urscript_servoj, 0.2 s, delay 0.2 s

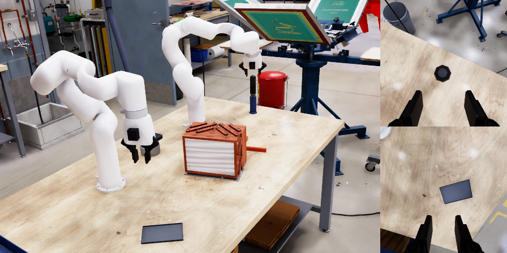R joints 34 -33 -43 128 -22 79 -112, 400 -451 290, 0 0 -100, 92 39 0, 34. L joints -31 -29 -19 142 -43 61 -93, 219 688 270, -22 45 -87, 90 44 0, 62. Camera 1299 -1315 907, -57 73 -39, 80 59 -7
servoj([0.6008, -0.5800, -0.7452, 2.2334, -0.3904, 1.3741, -1.9530]) # right
rq_move(157) # right
servoj([-0.5405, -0.5114, -0.3292, 2.4740, -0.7534, 1.0678, -1.6199]) # left
rq_move(76) # left

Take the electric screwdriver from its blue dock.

servoj([0.6012, -0.5801, -0.7442, 2.2334, -0.3905, 1.3746, -1.9522]) # right
servoj([-0.5493, -0.4928, -0.3503, 2.4901, -0.7717, 1.0269, -1.6160]) # left
rq_move(105) # left
